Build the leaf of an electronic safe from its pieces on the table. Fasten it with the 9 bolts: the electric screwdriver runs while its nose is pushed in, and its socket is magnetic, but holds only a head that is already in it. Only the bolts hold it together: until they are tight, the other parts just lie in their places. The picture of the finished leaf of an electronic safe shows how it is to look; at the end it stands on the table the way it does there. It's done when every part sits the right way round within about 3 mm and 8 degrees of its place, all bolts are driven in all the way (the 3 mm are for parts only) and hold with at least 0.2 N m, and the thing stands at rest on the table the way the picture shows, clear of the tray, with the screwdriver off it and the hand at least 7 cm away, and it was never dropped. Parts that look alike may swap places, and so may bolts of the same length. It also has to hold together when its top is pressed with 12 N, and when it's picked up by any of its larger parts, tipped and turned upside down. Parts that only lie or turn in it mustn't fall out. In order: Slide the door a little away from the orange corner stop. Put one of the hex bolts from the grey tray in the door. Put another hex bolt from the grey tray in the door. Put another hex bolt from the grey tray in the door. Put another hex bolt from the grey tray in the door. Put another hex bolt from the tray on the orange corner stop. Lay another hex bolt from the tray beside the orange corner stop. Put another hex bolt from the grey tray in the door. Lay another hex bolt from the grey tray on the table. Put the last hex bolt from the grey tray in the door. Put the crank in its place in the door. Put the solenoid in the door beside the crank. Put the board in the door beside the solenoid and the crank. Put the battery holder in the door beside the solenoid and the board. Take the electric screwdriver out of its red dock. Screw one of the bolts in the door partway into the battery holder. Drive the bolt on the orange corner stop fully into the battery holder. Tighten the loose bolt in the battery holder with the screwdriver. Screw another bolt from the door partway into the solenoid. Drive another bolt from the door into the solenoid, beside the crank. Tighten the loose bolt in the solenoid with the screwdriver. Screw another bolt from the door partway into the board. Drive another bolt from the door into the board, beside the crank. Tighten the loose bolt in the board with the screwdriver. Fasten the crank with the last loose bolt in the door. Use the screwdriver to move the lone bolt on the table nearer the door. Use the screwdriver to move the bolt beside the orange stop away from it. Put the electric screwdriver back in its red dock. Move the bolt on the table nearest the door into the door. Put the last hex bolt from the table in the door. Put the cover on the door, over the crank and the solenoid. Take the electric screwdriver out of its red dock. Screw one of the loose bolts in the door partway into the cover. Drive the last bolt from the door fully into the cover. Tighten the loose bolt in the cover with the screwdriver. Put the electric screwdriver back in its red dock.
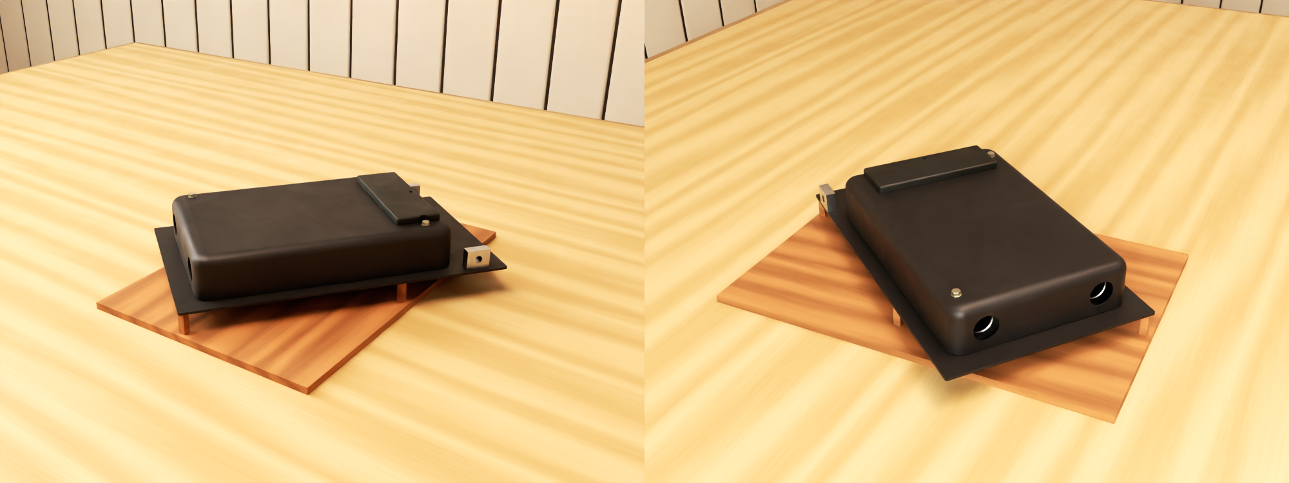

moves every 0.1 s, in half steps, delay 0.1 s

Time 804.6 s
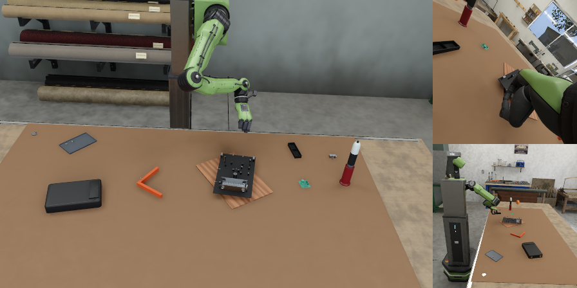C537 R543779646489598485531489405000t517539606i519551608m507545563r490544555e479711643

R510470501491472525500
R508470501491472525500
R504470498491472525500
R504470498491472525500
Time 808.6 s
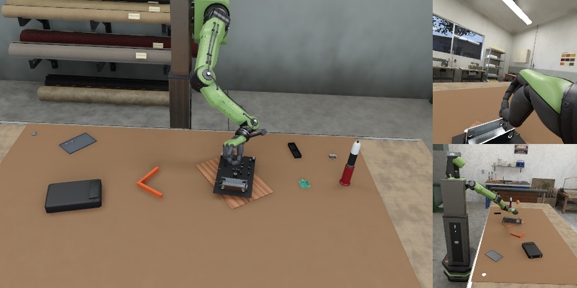C537 R527768566497570428432446450000t518539606i519551608m507545563r490544555e492707638

R480530429511472489500i501494495
R483528438515470492500
R486524448517468492500
R485522456519468492500
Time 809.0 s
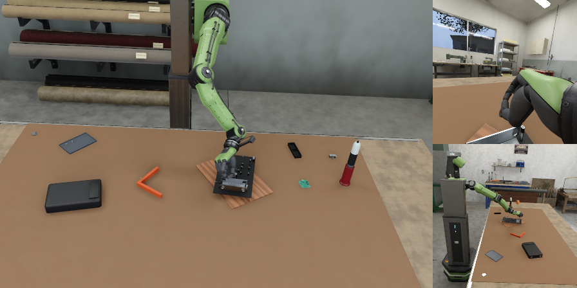C537 R523774551516574435438456435000t518539606i519552608m507545563r490544555e490704637

R482520466521468494500
R481516476523470497500
R479512486525470497500
R479506490525470497500
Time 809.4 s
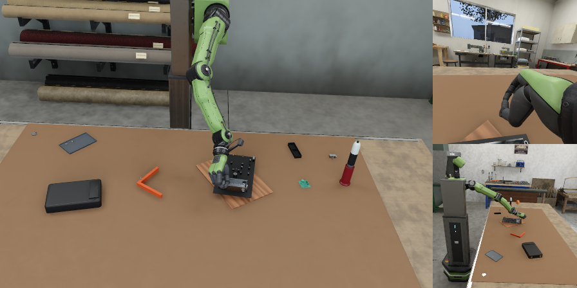C537 R520778544532582452453470417000t518539606i519552608m507545563r490544555e488700636

R478500498526470499500
R477496505528472499500
R475492511530474499500
R476488517532476500500
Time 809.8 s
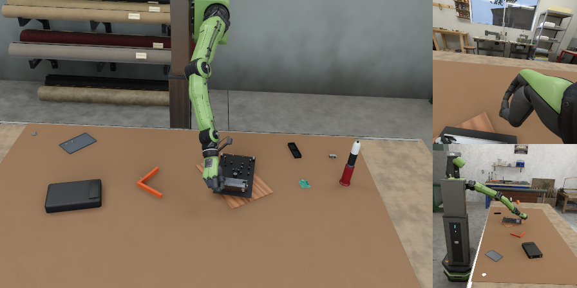C537 R515779544542588479473490404000t518539606i519552608m507545563r490544555e487695634

R475486523532478502500
R477486530532478504500
R475492539532480506500
R479504544525486509500
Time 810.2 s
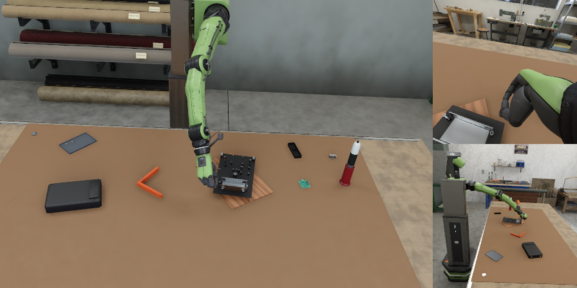C537 R511777549542591503487509401000t518539606i519551608m507545563r490544555e487691633

R492526531507496509500
R502528514493502505500
R504516504
hold
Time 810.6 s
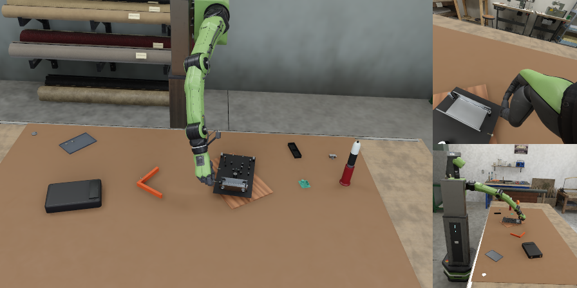C537 R509781556537592512491516402000t518539606i519551608m507545563r490544555e486689633

hold
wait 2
R500502502
R502514504494504501500
R503524508487508505500
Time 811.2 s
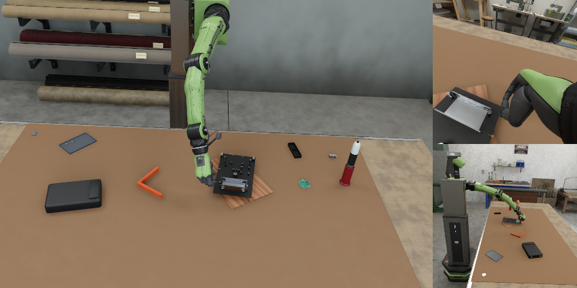C537 R509781556537592511491515402000t518539606i519551608m507545563r490544555e486689633

R505526509485508504500
R503522508487508505500
R501512506
hold
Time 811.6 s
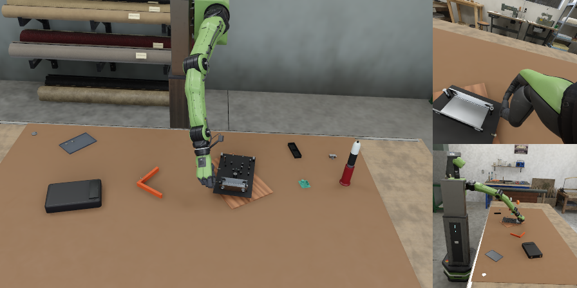C537 R509786557535594501486507401000t518539606i519551608m507545563r490544555e485690633

hold
R500500500
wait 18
Rt499505498
hold
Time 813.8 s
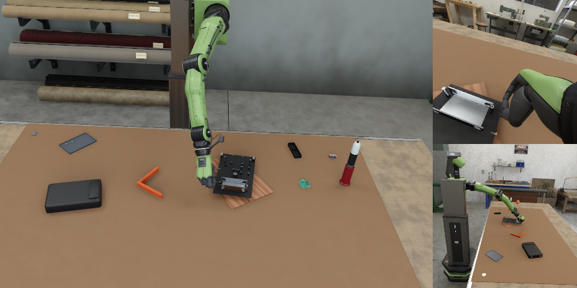C537 R509787557535594500485506401000t518539606i519552608m507545563r490544555e485690633

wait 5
Rt500505498
hold
hold
hold
R500500500498500500500
R500506500496500498500
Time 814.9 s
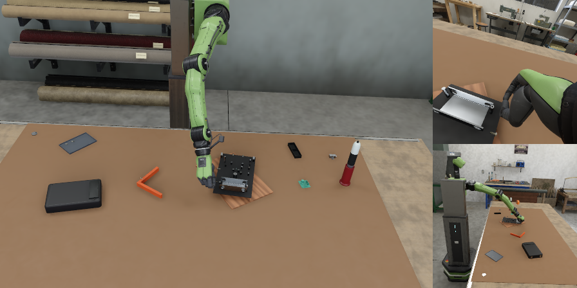C537 R509787557535594500485506401000t517539606i519552608m507545563r490544555e485690633

R498516500494500495500
R498522500493498495500
R500524500493498495500
R500520500
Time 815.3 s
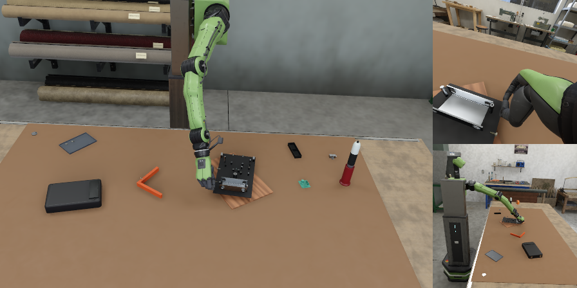C537 R509789557537593497485503401000t517539606i519552608m507545563r490544555e482695635

R500518502496500498500
R502514502496498498500
R500512500
R500508500
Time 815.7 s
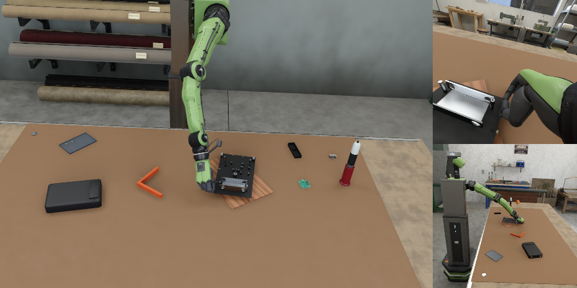C537 R509794557539592495486500401000t517539606i519552608m507545563r490544555e481702638

R500508502
hold
R500502502
hold
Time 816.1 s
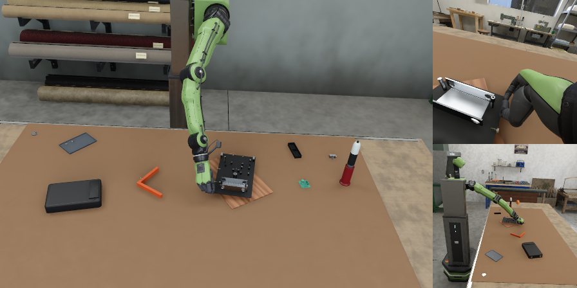C537 R509795557539592494487499401000t517539606i519552608m507545563r490544555e481704639

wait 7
R504500500
R506500501
R508500501500500498500
R510500501
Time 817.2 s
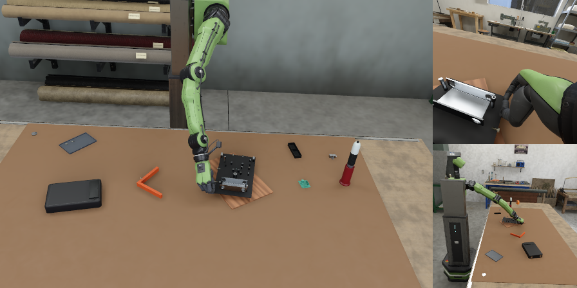C537 R510795557539592494487500401000t517540606i519552608m507545563r490544555e481704639

R510500501498500500500t501504498i501494496
R508502499t501502499i501495497m500500501r500499502
R506502499m500499502r500499503
R504502500m500499503r500499503
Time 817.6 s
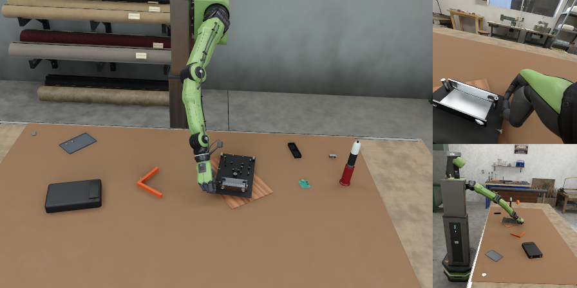C537 R511794557539592493486499401000t516539606i519552608m507545564r490543557e482704639

Rt501503499
Rt501504499i501494496m500501500r500500499
Rm500501499
Rt502505499m500501498
Rr500500499
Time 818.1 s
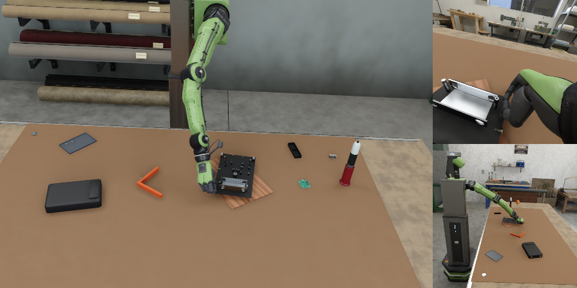C537 R511794557539592493487499401000t516539606i519552608m507545565r490543557e482704638

Rt501504498
Rt500502499i500497498
Rt500499500i500501500m500500501r500500501
Rt500498500i500502500
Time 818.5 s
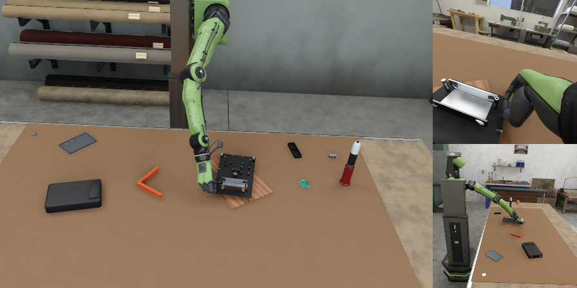C537 R511794557539592493487499401000t517539606i519552608m507545564r490542557e482704638

Rt500497500
hold
hold
hold
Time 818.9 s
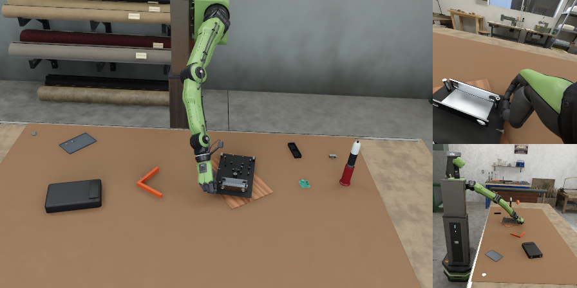C537 R512795557539592494487499401000t517538605i519554608m507545564r490543558e482704638

hold
Rt500498501
Rt499496501i499503500
Rt500493502i499508500m500499504r500499503
Rt500492502i499507500m500499506r500499505
Rt500493502i499503500m500500504r500498506
Rt500495502m499499505r500499505
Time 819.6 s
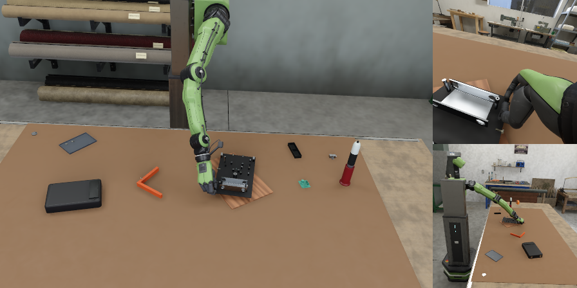C537 R511795557539592493487499401004t517533605i518560608m507544568r490542560e482704638

Ri500499500m499500502
Rt500497502m500500502r500500502
Rm500500502
Rt500498502m500500502
Rm500500502
hold
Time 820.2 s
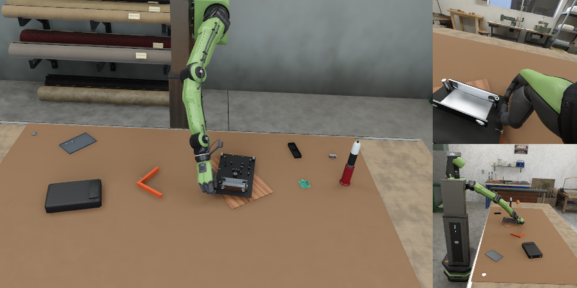C537 R511794557539592494487499401006t518531606i518560608m506543574r490540566e482704638

R502496500t500499501
R500488498502500500500
R494480497504500502500t500500501
R492482501504500502500t500504499
hold
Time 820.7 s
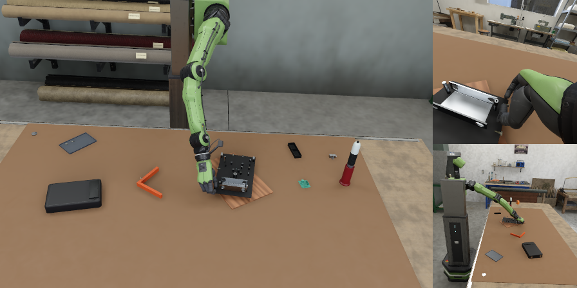C537 R511792557539592495487500401007t518530608i518560608m506543574r490540566e482700637

R498498502
hold
hold
hold
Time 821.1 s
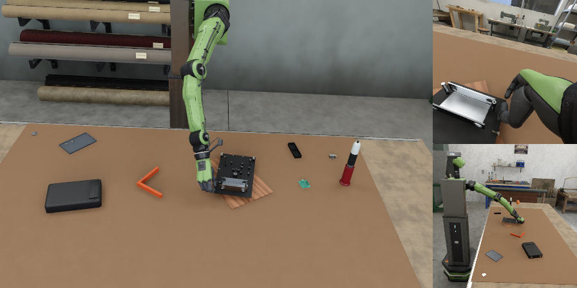C537 R510792557538592496486501401003t518533607i518560608m506543574r490540566e482699636

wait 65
R498496500500500500500
R494492499502500502500
R490488501504500502500
R486486502506500503500
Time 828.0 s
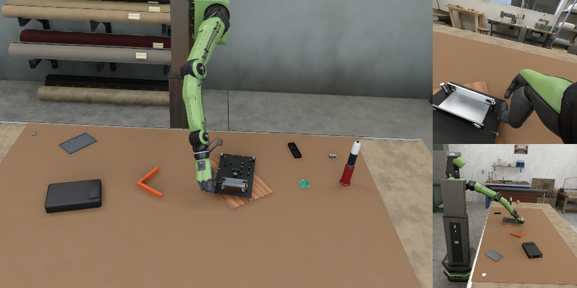C537 R510791557538593496486502401003t518533607i518560608m506543574r490540566e482698636

R481484504507502505500
R477482505509502507500
R479486506509502507500
R487492505
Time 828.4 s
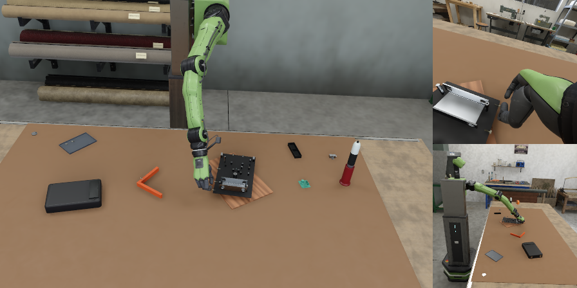C537 R506788558534594501485506401003t518533607i518560608m506543574r490540566e483692634

hold
hold
R500498500
hold
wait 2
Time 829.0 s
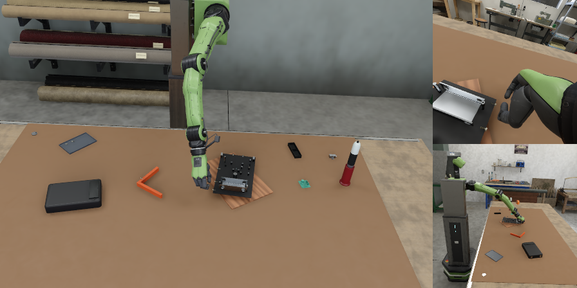C537 R504787558533594503485508402003t518533607i518560608m506543574r490540566e483690634

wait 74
R496490496504498498500
R491470489515492494500
R485452486521490490500
R483440490525488491500
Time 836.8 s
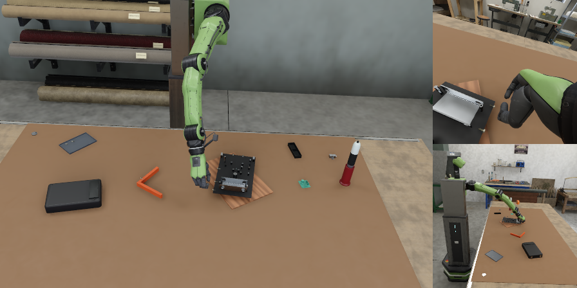C537 R503783557535593510488515402003t518533607i518560608m506543574r490540566e484689633

R505448493515488492500
R544468487499486492500
R578496485485488494500
R594518487474492499500
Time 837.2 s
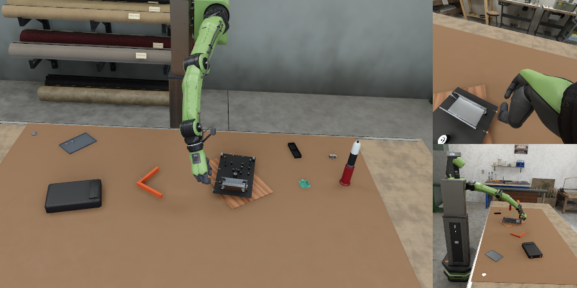C537 R507775555539590519498522402003t518533606i518560608m506543574r490540566e486689633

R600526491468498500500
R599520497466500502500
R596510503466502502500
R594502509466502502500
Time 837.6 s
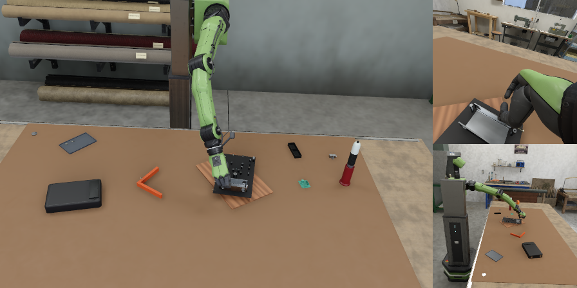C537 R528779552538593500500500400003t518533606i518560608m506543574r490540566e490690632

R589496518468504502500
R585490530472506503500
R580484541473506503500
R577478551475508503500
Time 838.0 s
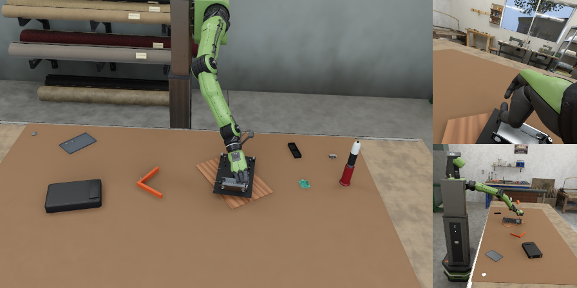C537 R546778556536591478497478402003t518533606i518560608m506543574r490540566e494690632

R569474566480508502500
R561474581484508500500
R550476594488508499500
R537476601490506499500
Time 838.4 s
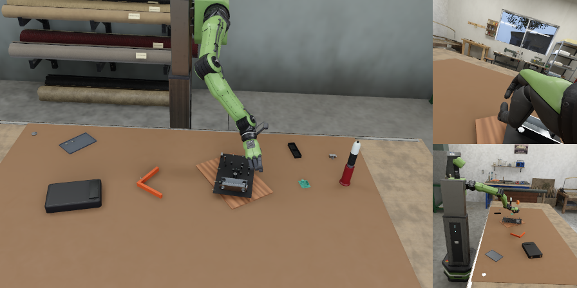C537 R559773570533587464492464407003t518533606i518560608m506543574r490540566e497689631

R524478603494504497500
R516482606498504496500
R508484606502504496500
R502480605502504496500
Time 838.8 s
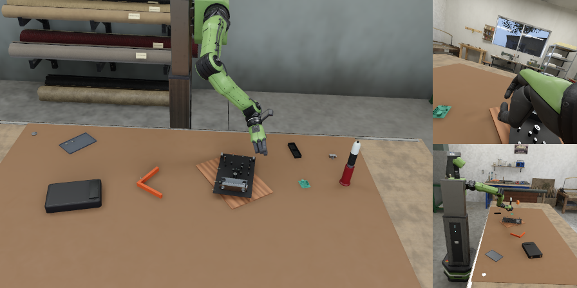C537 R564768592533585460488461409003t518533606i518560608m506543574r490540566e498688631

R494474604502504496500
R488470605503504494500
R483466601
R477460594502502496500
